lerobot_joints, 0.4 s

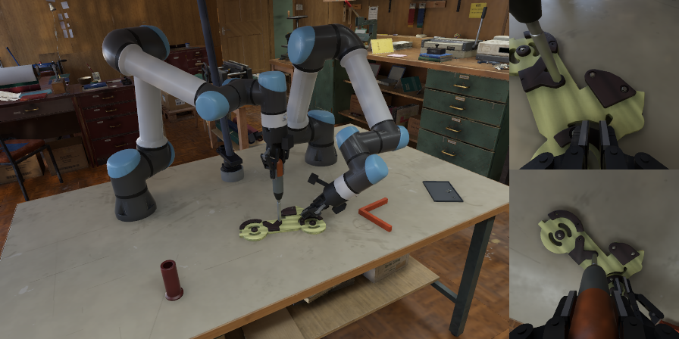R joints 36 9 101 110 90 7, 420 3 968, 1 0 -100, -48 88 0, 35. L joints 8 27 108 100 57 38, 452 97 801, -56 -47 -69, -64 77 0, 10. Camera 1285 -443 1445, -83 35 -44, 42 90 -7
{"right_j1.pos": 35.9, "right_j2.pos": 9.5, "right_j3.pos": 100.7, "right_j4.pos": 110.5, "right_j5.pos": 90.4, "right_j6.pos": 7.2, "right_grip.pos": 41, "left_j1.pos": 8.1, "left_j2.pos": 27.0, "left_j3.pos": 108.3, "left_j4.pos": 100.0, "left_j5.pos": 57.0, "left_j6.pos": 37.5, "left_grip.pos": 12}

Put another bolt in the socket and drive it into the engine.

{"right_j1.pos": 35.9, "right_j2.pos": 9.8, "right_j3.pos": 101.0, "right_j4.pos": 111.2, "right_j5.pos": 90.5, "right_j6.pos": 7.3, "right_grip.pos": 1, "left_j1.pos": 8.2, "left_j2.pos": 27.2, "left_j3.pos": 108.7, "left_j4.pos": 101.2, "left_j5.pos": 57.3, "left_j6.pos": 38.0, "left_grip.pos": 12}
